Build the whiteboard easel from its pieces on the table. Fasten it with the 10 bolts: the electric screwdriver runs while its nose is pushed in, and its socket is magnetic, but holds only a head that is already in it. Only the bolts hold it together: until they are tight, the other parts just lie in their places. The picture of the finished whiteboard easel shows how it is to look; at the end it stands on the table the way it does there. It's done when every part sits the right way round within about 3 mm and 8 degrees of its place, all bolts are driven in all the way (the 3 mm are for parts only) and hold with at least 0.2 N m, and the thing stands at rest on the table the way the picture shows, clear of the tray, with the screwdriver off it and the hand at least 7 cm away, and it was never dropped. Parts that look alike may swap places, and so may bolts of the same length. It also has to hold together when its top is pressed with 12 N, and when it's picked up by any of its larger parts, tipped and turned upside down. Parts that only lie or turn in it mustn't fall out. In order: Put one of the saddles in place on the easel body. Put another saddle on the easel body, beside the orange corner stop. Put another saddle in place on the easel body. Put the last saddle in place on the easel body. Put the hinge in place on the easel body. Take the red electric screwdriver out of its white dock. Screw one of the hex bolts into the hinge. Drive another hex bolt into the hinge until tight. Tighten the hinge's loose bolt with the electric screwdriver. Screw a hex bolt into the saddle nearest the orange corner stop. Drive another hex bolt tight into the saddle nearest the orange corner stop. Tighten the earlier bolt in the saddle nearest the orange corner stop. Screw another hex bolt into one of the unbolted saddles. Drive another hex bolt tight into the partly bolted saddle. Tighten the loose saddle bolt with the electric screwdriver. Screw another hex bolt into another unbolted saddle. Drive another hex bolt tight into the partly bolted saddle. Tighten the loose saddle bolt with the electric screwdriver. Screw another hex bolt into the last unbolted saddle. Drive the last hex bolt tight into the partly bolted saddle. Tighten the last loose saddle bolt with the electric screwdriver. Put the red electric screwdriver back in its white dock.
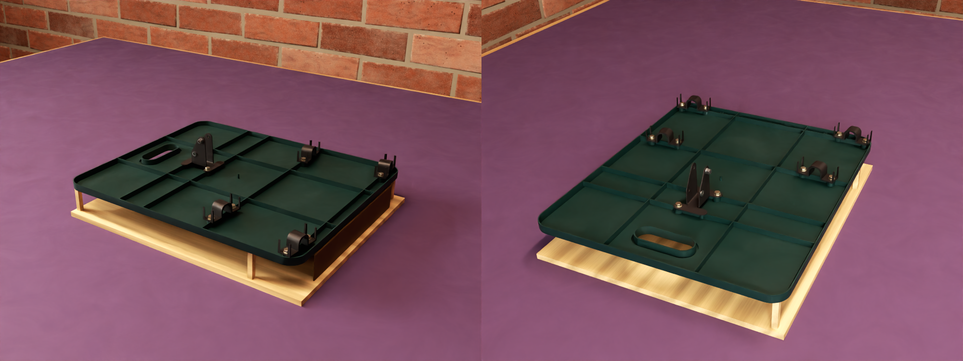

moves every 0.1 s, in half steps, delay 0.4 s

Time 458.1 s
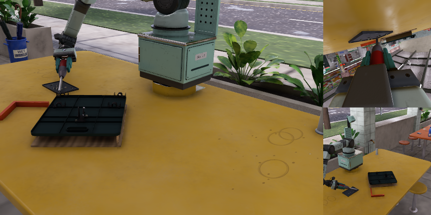C523 R392603595512540409599491509035e430512632

R499498509500500500500
hold
hold
R500500500
hold
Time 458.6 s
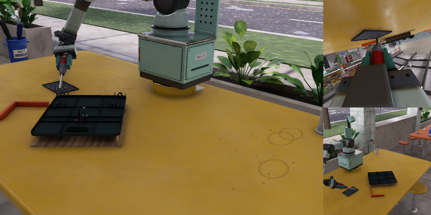C523 R392601599512543410599491508035e431511632

hold
hold
hold
hold
hold
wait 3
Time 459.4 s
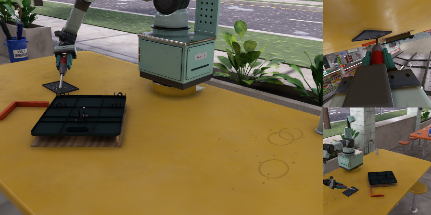C523 R392601599511543410599491508035e431511632

hold
hold
hold
hold
hold
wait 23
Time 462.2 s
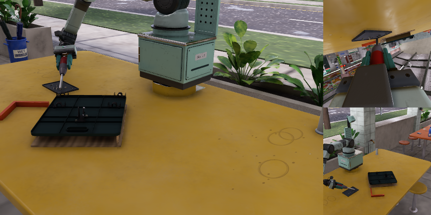C523 R392601599511543410599491508035e431511632

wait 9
R501492503
R500482504
R498468499503496507500
R500456488506490513500
R500442477510482525500
R503434469516472536500
